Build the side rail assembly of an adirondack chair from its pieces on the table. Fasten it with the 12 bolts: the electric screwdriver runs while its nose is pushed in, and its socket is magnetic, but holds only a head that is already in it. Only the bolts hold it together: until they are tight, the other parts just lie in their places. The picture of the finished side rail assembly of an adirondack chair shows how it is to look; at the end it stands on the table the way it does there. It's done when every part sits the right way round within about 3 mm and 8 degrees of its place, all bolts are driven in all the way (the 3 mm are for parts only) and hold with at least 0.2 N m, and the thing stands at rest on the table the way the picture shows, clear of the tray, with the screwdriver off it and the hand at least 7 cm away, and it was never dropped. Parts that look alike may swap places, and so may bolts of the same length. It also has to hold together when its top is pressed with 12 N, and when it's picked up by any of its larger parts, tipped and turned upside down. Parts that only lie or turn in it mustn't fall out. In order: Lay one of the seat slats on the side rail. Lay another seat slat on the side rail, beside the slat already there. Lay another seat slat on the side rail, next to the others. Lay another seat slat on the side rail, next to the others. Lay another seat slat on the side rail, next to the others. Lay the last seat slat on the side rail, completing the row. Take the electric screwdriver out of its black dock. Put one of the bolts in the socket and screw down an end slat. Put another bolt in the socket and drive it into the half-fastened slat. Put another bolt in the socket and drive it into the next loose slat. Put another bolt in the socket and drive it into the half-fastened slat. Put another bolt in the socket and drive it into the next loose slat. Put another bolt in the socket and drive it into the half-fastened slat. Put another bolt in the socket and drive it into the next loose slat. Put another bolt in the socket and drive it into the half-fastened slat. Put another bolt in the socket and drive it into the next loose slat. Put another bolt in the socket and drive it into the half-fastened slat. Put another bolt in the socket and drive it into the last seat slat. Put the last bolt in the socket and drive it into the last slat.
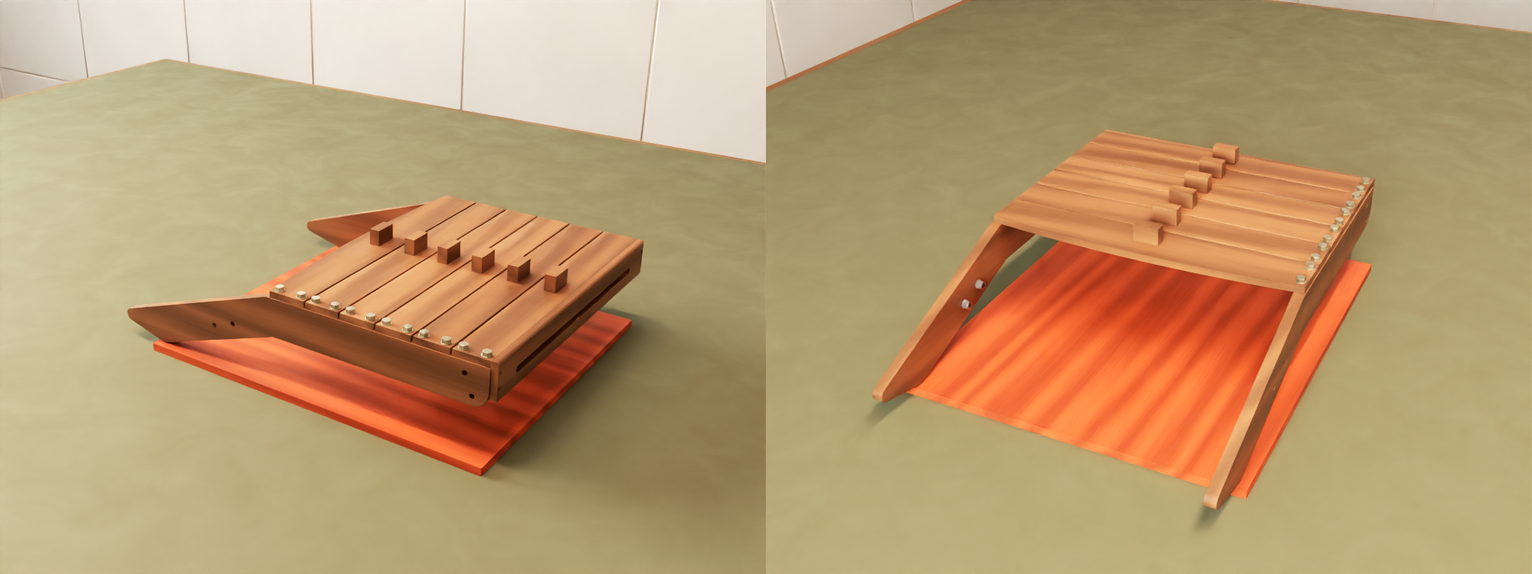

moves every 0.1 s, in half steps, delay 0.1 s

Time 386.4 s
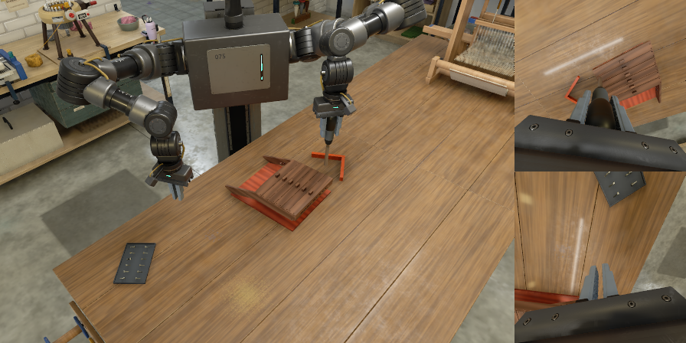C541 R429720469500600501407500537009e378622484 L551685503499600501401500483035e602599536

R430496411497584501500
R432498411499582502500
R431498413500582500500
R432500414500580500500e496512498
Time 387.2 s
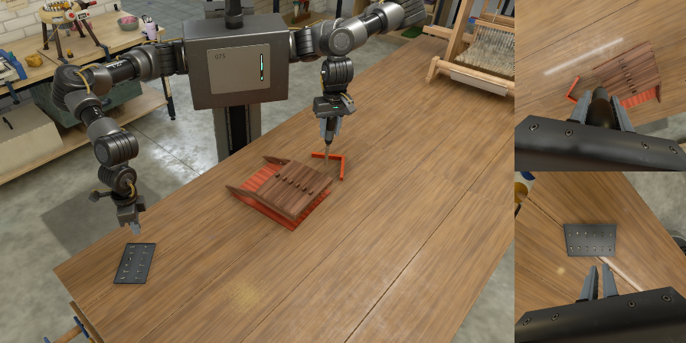C541 R404720439500600501480499598009e372628485 L551685503499600500401500483035e602599536

R477542470497528501500
R491544484498514499500
R497542494500506500500
R499532497
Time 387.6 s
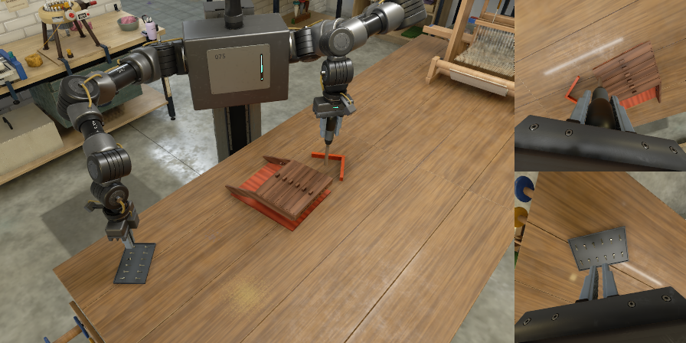C541 R399729432501600500503500600009e374635483 L551685503499600501401500483035e602599536

R501520498
R500508500
hold
hold
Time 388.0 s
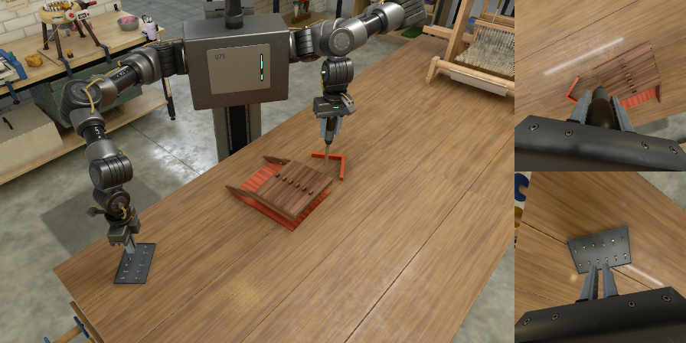C541 R399733431500600500503500600009e375638482 L551685503499600501401500483035e602599536

hold
R500500500
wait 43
R496506500
R492512498500498500500
R488520496500496500500
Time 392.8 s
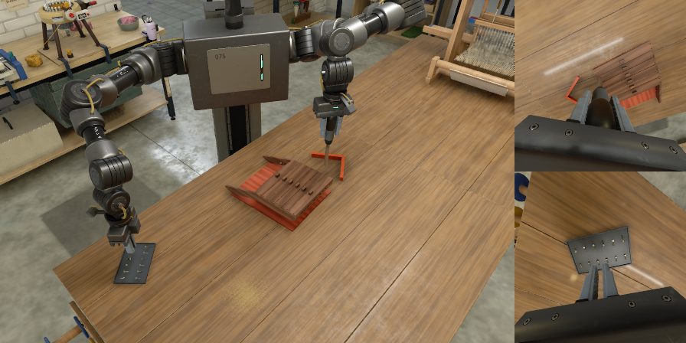C541 R399733432500600500503500600009e375638482 L551685503499600501401500483035e602599536

R488524493500494500500
R486528492500494500500
R485528494500494500500e498526499
R487524495
